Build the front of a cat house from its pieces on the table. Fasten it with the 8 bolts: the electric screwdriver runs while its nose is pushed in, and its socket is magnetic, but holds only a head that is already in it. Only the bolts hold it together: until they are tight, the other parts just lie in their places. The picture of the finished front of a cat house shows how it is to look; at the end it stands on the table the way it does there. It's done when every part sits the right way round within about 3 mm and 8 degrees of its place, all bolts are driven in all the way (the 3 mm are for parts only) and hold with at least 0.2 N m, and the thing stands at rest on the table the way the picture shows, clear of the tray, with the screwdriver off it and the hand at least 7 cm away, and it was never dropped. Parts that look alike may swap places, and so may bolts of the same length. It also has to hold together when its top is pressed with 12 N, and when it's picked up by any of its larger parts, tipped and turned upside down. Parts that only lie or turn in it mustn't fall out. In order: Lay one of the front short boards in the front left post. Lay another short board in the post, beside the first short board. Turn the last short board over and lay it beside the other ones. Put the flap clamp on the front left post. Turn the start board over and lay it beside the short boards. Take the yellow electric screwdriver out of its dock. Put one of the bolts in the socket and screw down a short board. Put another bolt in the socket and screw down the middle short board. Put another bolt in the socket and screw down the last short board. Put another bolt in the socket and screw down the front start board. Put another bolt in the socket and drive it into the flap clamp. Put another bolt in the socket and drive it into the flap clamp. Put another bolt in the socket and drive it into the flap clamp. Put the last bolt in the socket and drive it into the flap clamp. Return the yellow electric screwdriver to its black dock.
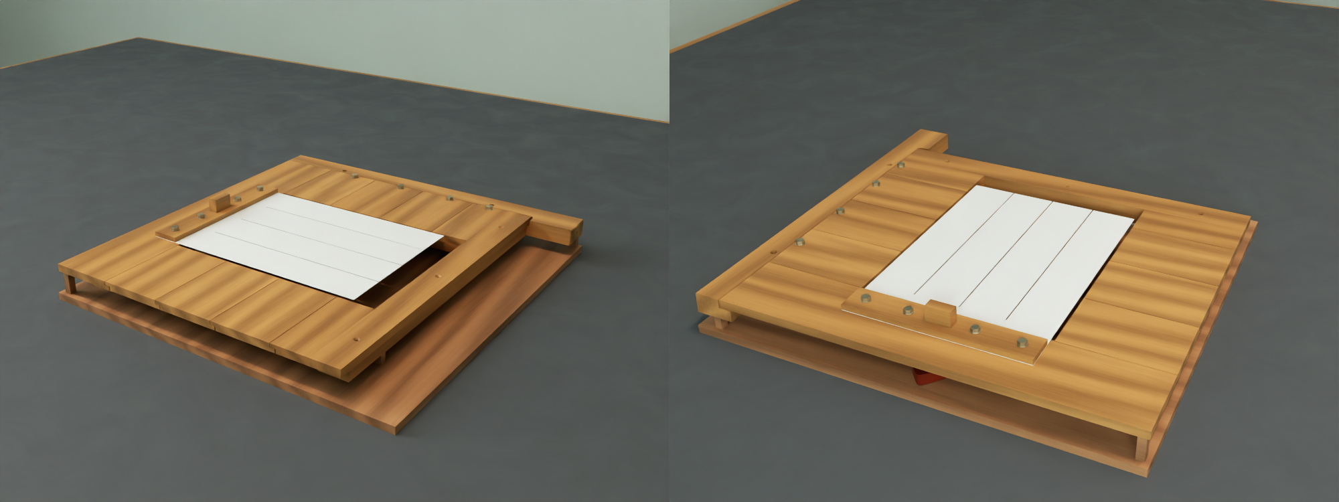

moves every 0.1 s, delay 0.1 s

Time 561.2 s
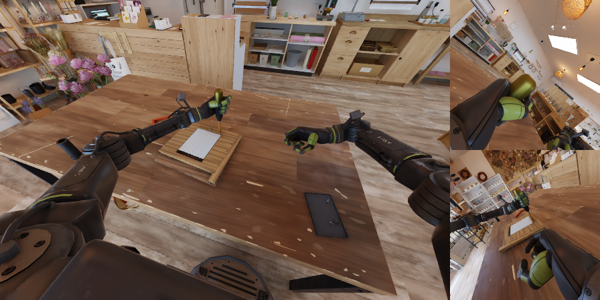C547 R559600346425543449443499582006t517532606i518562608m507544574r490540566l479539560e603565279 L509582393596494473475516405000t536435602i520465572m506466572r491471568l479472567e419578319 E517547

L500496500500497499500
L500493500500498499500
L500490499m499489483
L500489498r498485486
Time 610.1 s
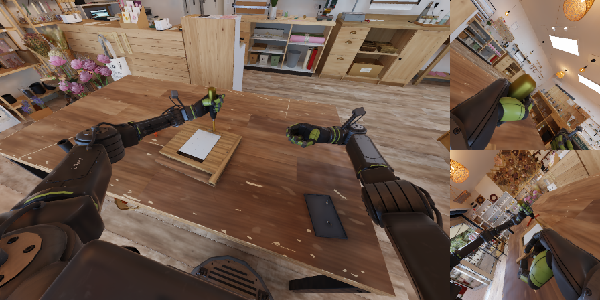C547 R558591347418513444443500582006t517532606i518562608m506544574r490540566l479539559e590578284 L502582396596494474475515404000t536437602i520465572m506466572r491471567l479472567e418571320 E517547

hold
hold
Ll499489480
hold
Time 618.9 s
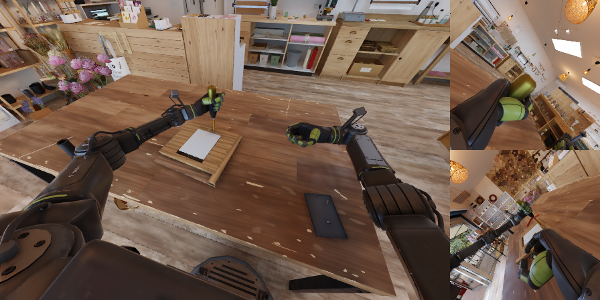C547 R558591347418513444444500583006t517532606i518562608m506544574r490540566l479539559e591579283 L502580396597494478479515403000t536437602i520465572m505466572r491471567l479472567e416577317 E517547

L501474498
Rt500501500i500498500 L501465498
R499499497500501499500i500498499r500500499 L500468499m501489483
R498500496500502498500t501504499i501496498m500500498r500500498l500500498 L500482499
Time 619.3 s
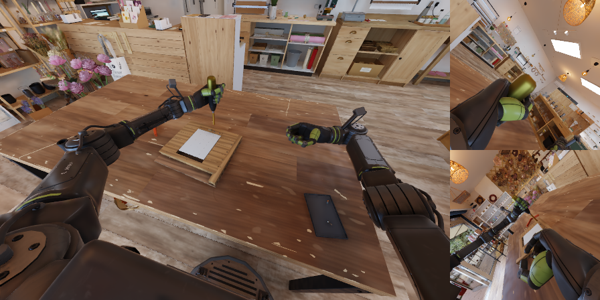C547 R558591347418513444444500583005t517532606i518561608m506544574r490540566l479539559e591579283 L502569396597494478479515403000t536437602i520465572m505466572r491471567l479472567e414572317 E517547

R497502494500505495500t501505498i501496498m500500497r500500497l500500497 L500494498
R496503492499508491500m500500497r500500497l501500497 Lr498486486
R495505489498510489500i500498499m500500497r500500497l501501497 Lm500489483
R494507487498512488500t500502500i500498500m500500497r500500497
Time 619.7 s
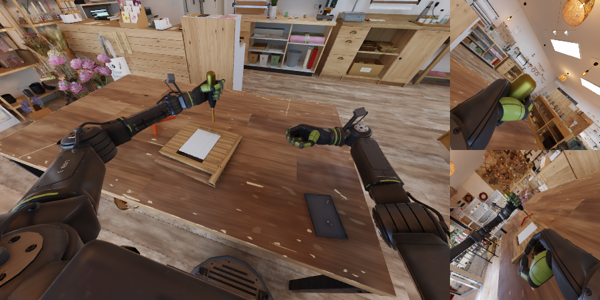C547 R556592345415521451451506587000t518537604i519557606m506544570r490540563l479539556e597587275 L502567396597494478479515403000t536437602i520465572m506466572r491471567l479472567e413570318 E517547

R495509487499513487500i500498500m500500497r500500497l500500498
R498511487499513486500i500498500m500500497r500500497l500500498 Lr498485487
R500512486498512487500t500502500i501498500m500500497l500500498
R502512486498512487500t499498502i499502502m500500503r500500503l500499502
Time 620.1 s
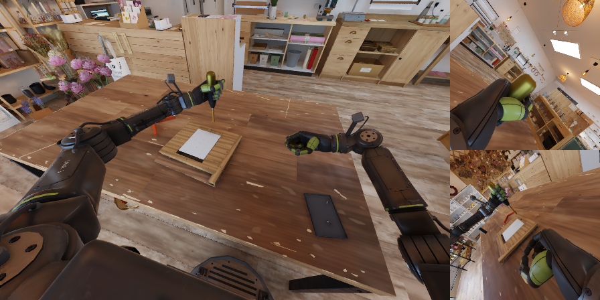C547 R555598341413537467471516594000t518539605i519554606m506544567r490540560l479540553e607593261 L502567396597494478479515403000t536437602i520465572m506466572r491471567l479472567e413570318 E517547

R504512486499512487500i499503502l500499503
R506513485499512487500m500500506
R508513483498512487500m500501504r500500502l500500502
R509512482498512487500m500500502r500500502l500500502
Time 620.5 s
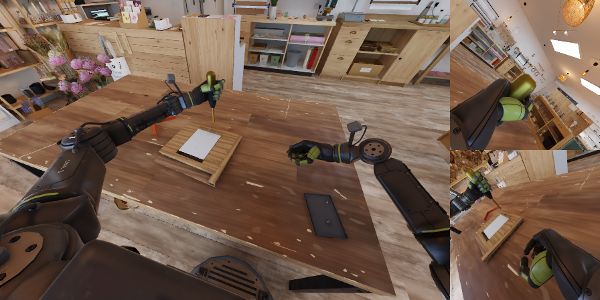C547 R557605336417553481492522597000t517537607i518557608m507544571r490540563l479539556e615593249 L502567397597494478479515403000t536437602i520465572m506466572r491471567l479472567e413570318 E517547

R511512481498512487500m500500502r500500502
R513512480499513486500r500500502l500500502
R515512478498513486500 Lm499489483
R515511477498512487500m500500501
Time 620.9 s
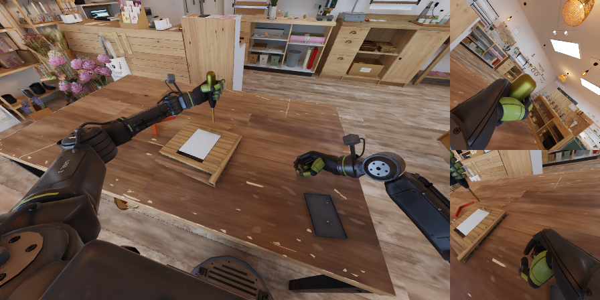C547 R562611328427569495515524596000t517537607i518557608m507544573r490540565l478539559e621589238 L502567397597494478479515403000t536437602i520465572m506466572r491471567l479472567e413570318 E517547

R516511476498512487500e511486478
R517510475498512486500
R518508474498512486500 L500498499
R518508473498512487500
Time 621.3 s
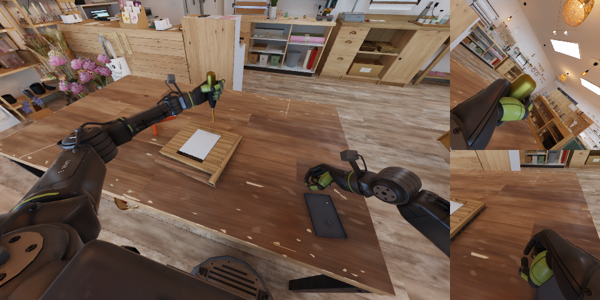C547 R570617319443582505537521590000t517537607i518557608m507544574r490540566l478539559e626583228 L502567397597494478479515403000t536437602i520465572m505466572r491471567l479472567e413570318 E517547

R519507471498512487500
R520507469498512487500 Lm500489483l500489481
R520507468498512487500
R520507467498512486500
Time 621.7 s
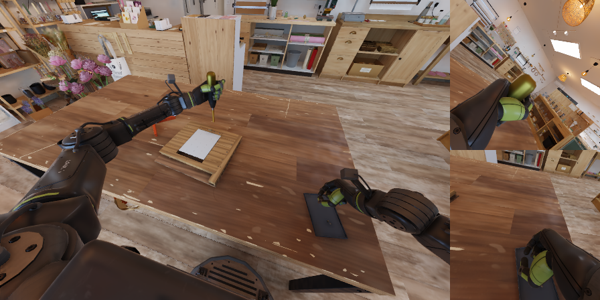C547 R580620307461591511557514581000t517537607i518557608m507544574r490540566l478539559e629578219 L502567397597494478479515403000t536437602i520465572m505466572r491471567l479472567e413570318 E517547

R520508466498512486500
R519509464498512487500
R516510468498510489500 Lm501489484
R513511476498507491500
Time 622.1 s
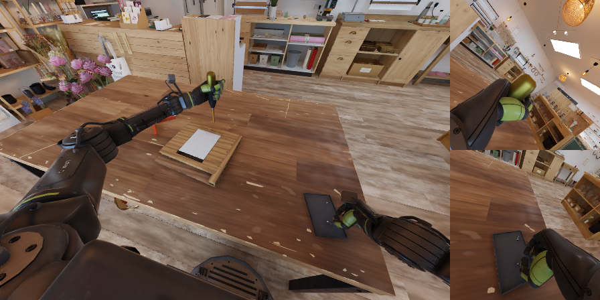C547 R589625292482597514572503569000t517537607i518557608m507544574r490540566l478539559e630573210 L502567397597494478479515403000t536437602i520465572m505466572r491471567l479472567e413570318 E517547

R508511485499504495500
R504509493499502498500
R501505497
R499501498500500499500
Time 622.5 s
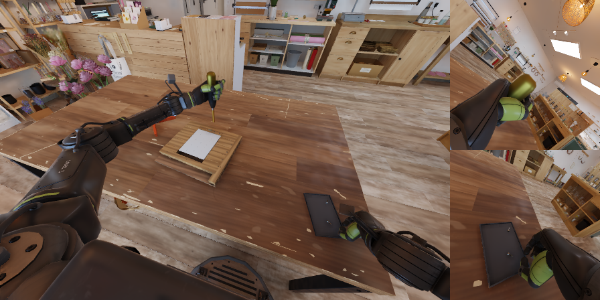C547 R592629287489598513576500565000t517537607i518557608m507544574r490540566l478539559e630571207 L502567397597494478479515403000t536437602i520465572m506466572r491471567l479472567e414570319 E517547

R499499499 Ll499489481
hold
Lm500489483
hold
R500499499
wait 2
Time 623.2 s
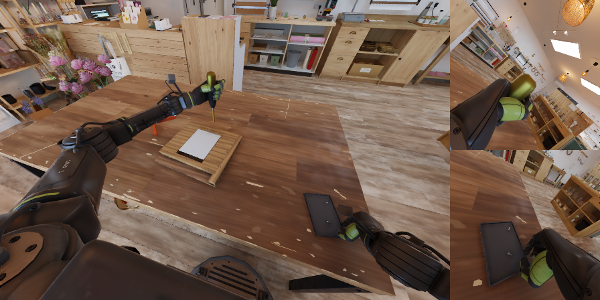C547 R592629287490599514576499565000t517537607i518557608m507544574r490540566l478539559e630572207 L502567397597494478479515403000t536437602i520465572m506466572r491471567l479472567e414570318 E517547

hold
hold
hold
Lm499489484
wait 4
R497503504499499501500 Lr499485487
R493506508498498503500
R491509510497498503500 Lm500489483
R491510510498498503500
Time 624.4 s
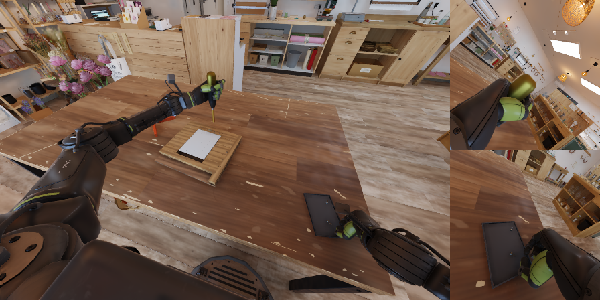C547 R591631289487598512575502566000t517537607i518557608m507544574r490540566l478539559e630575209 L502567397597494478479515403000t536437602i520465572m505466572r492471567l479472567e414570319 E517547

R494508506
R498505501
R500502499500500500500 Ll500489480
Lm501489484r498485487
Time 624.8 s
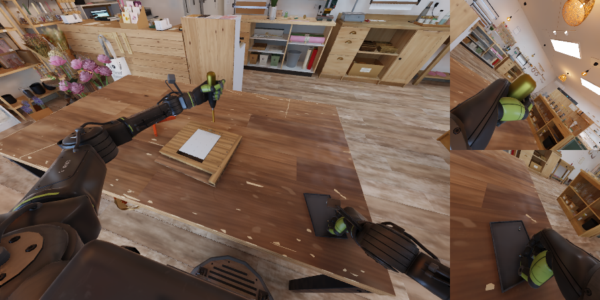C547 R588635292485598510573505568000t517537607i518557608m507544574r490540566l478539559e628580212 L502567397597494478479515403000t536437602i520465572m505466572r492471567l479472567e413570318 E517547

R500499499
Ll499489480
Re498505498
hold
R500500499
